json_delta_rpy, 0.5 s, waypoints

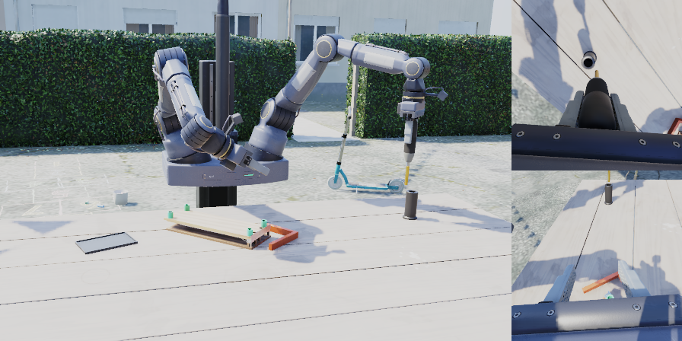R 550 -2 209, -22 82 -53, 97 25 0, 60. L 489 519 273, 0 0 -100, 68 -73 0, 36. Base. Camera 1901 -369 538, -94 25 -23, 25 97 2

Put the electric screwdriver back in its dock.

{"right": {"position": {"x": 0.0, "y": 0.0, "z": 0.1}}, "left": {"position": {"x": -5.8, "y": 26.9, "z": 0.1}, "rotation": {"roll": 0.2, "pitch": 0.0, "yaw": 0.0}, "grip": 0.18}, "base": {"forward": 0.1, "left": 0.1, "turn_left": 0.0}}
